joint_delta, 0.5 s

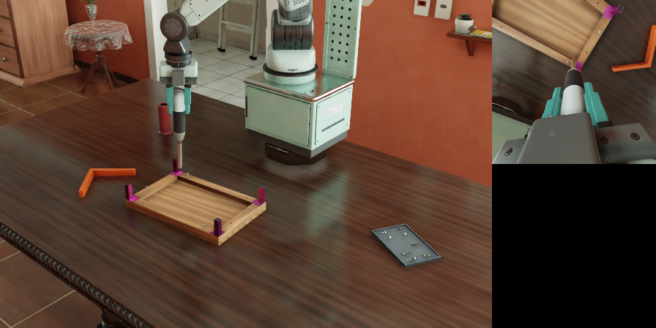R joints -42 43 -70 126 -124 -50 72, 374 -113 232, 3 -3 -100, 70 -71 4, 33. Camera 1365 983 815, -67 -58 -46, -65 76 0

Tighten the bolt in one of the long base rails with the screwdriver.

R507511526504516494497467
